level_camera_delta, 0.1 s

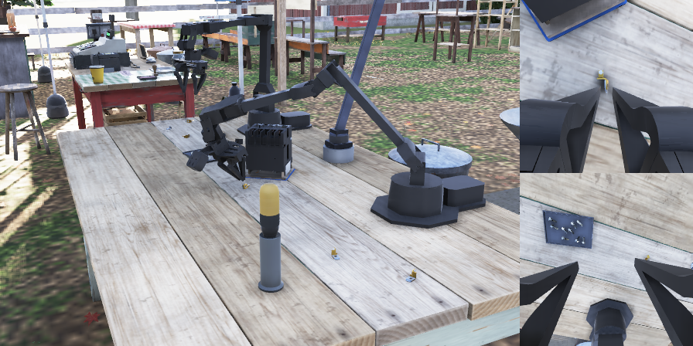R -248 315 1888, -3 100 -2, -69 -1 72, 66. L -67 488 1440, 37 91 19, 62 -9 -78, 14. Camera 525, -1 31 95, 100 2 0

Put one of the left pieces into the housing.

L501502500500500500500
